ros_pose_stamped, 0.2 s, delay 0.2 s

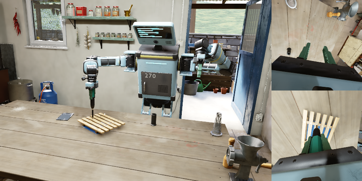R 468 -426 216, 0 0 -100, -100 7 0, 29. L 457 330 442, 42 0 -91, 91 0 42, 44. Base. Camera 1877 246 691, -94 -22 -26, -24 97 3
right_pose: {position: {x: 0.4681, y: -0.4262, z: 0.2156}, orientation: {x: -0.683, y: 0.730, z: 0.000, w: 0.000}}
right_gripper: {position: 0.0292}
left_pose: {position: {x: 0.4574, y: 0.3300, z: 0.4416}, orientation: {x: 0.691, y: 0.690, z: 0.152, w: 0.153}}
left_gripper: {position: 0.0438}
base: {forward: 0.0000, left: 0.0000, turn_left: 0.000}

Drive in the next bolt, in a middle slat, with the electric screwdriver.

right_pose: {position: {x: 0.4685, y: -0.4185, z: 0.2293}, orientation: {x: -0.683, y: 0.730, z: -0.001, w: 0.001}}
right_gripper: {position: 0.0003}
left_pose: {position: {x: 0.4571, y: 0.3302, z: 0.4412}, orientation: {x: 0.691, y: 0.690, z: 0.152, w: 0.153}}
